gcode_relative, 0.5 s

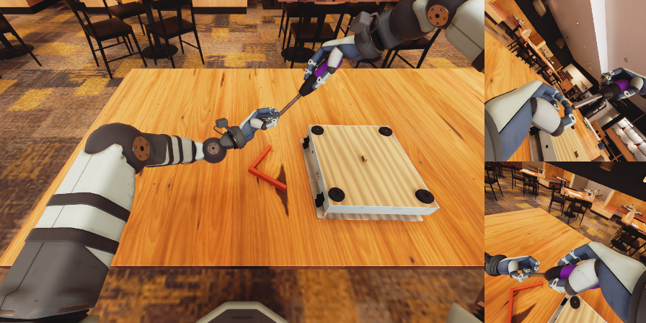R 600 -165 297, -14 48 -87, 97 22 -3, 25, tips 13 16 105, 18 53 105, 3 54 105, -11 48 102. L 591 -104 197, -15 -95 28, -99 17 3, 0, tips 15 -33 90, 16 -43 92, 6 -36 57, -8 -35 51. Base. Head 0 50. Camera 133 -1 558, 64 0 -77, 0 -100 0

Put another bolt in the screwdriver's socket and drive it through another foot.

T1 G91 G1 X0.0 Y0.2 Z0.1 A0.0 B0.0 C0.0 S9.7
T1 M100 (thumb) 1.2 0.9 -0.9
T2 G91 G1 X-0.5 Y1.7 Z2.9 A15.9 B5.2 C3.7 S0.0
